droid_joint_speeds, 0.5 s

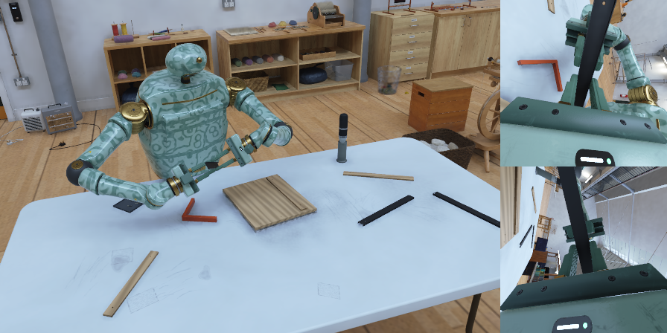R joints 67 63 -72 107 -4 54 100, 499 -134 215, 12 96 25, -61 -12 78, 24. L joints 77 12 -52 86 -97 90 -19, 481 -96 207, -38 -82 -43, -61 -13 78, 24. Torso joints 203. Base. Camera 1679 -773 893, -73 50 -46, 59 81 -5

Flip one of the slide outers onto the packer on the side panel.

[-0.01, 0.02, 0.00, -0.02, -0.02, 0.05, -0.01, 0.61, 0.00, 0.00, 0.00, 0.00, 0.00, 0.00, 0.00, 1.00, 0.000, 0.000, 0.000, 0.000]
